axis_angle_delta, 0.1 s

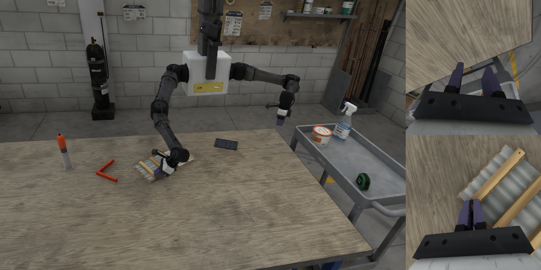R 647 -436 43, -20 -62 -76, -97 21 9, 6. L 465 371 169, 0 0 -100, -73 68 0, 39. Base. Camera 1700 -562 969, -80 27 -54, 28 96 6

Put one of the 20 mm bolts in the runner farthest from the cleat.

right position: 0.0 0.0 -0.1; rotation: -0.98 0.20 0.00 1.1; gripper: 0.0
base: 0.0 0.0 0.0
